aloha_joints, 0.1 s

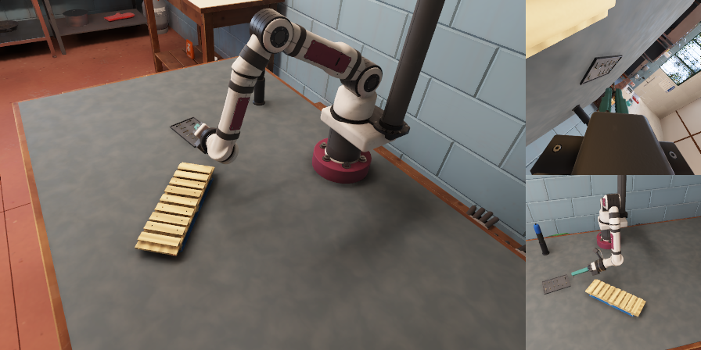R joints 5 56 107 -104 85 8, 339 -254 89, -15 -92 -36, 58 -37 73, 6. Camera 667 580 685, -42 -63 -66, -85 53 4
[0.080, 0.972, 1.871, -1.812, 1.478, 0.146, 0.08]

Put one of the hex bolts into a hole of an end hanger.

[-0.002, 1.019, 1.894, -1.996, 1.528, -0.036, 0.01]
